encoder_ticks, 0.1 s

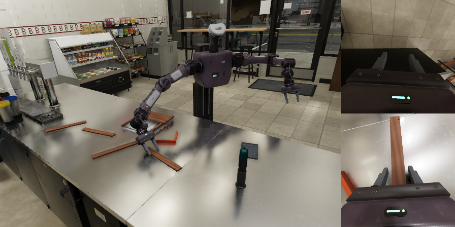R joints 64 69 -121 25 20 57 -78, 514 -709 16, 67 24 -70, 34 -94 0, 55. L joints 77 73 -72 102 -81 -16 59, 523 391 116, 33 9 -94, 78 53 33, 60. Torso joints 633. Base. Camera 1562 -984 751, -85 32 -42, 38 92 -6
2781,2830,667,2337,2280,2694,1158,55,2926,2874,1225,3212,1128,1863,2723,60,633,0,0,2048

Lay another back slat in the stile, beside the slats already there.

2782,2831,664,2340,2281,2692,1159,15,2926,2874,1225,3211,1128,1863,2723,60,633,0,0,2048
